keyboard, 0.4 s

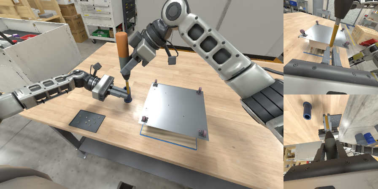R -56 221 343, -67 74 4, -7 -1 -100, 34. L -70 355 342, 94 24 -22, -23 0 -97, 8. Base. Head 16 46. Camera 507, 0 72 70, 100 0 0

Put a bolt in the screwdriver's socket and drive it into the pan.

R> r2 x34 L> a2 r1 z5
